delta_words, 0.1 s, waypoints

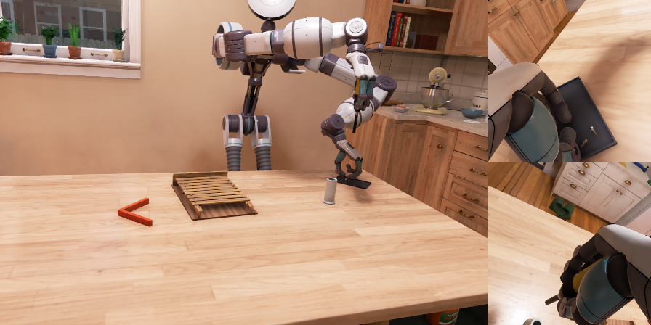R 412 157 1342, -2 99 10, 3 10 -99, 22, tips 22 38 153, 34 80 154, 9 81 154. L 499 525 1628, -9 99 -14, -85 0 53, 0, tips 24 -43 133, 27 -74 135, 8 -54 93. Base. Camera 539, 2 29 96, 100 -8 0

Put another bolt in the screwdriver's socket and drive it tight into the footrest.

R right 1 up 1 tipaway 0 close 15t503522493i498489496m499488495 L down 8 open 1t500500500i500500500m500500500 B501499500
